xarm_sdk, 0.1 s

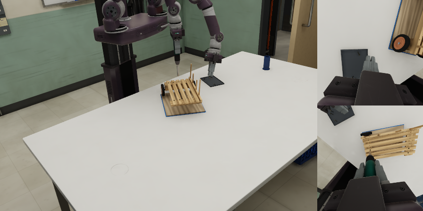R 333 -19 276, 1 2 -100, 69 -73 -1, 31. L 427 190 74, 3 -41 -91, -67 -68 29, 2. Base. Camera 1249 -1344 794, -56 69 -47, 80 60 -8
right.set_servo_cartesian([333.3, -18.9, 275.7, -179.5, -1.0, 43.4])
right.set_gripper_position(278)
left.set_servo_cartesian([426.7, 189.8, 73.8, 162.5, -17.2, -39.3])
left.set_gripper_position(18)
base.move(0.0, 0.0, 0.0)

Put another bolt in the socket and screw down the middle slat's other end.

right.set_servo_cartesian([333.1, -18.8, 276.8, -179.4, -1.0, 43.4])
right.set_gripper_position(188)
left.set_servo_cartesian([410.9, 174.3, 87.0, 159.5, -9.1, -22.1])
left.set_gripper_position(34)
base.move(-0.1, -0.2, 0.0)
